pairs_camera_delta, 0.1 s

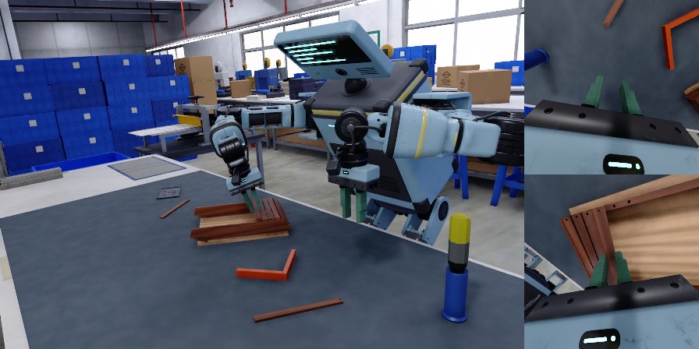R -22 108 1272, 35 89 29, -93 37 0, 15. L 211 92 889, 8 96 27, -60 -17 79, 30. Base. Camera 513, -8 -96 -27

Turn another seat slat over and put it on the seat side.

R: position x=+0 y=+3 z=+1 grip=-7 | base forward=+0 left=+0 turn_left=+0.0
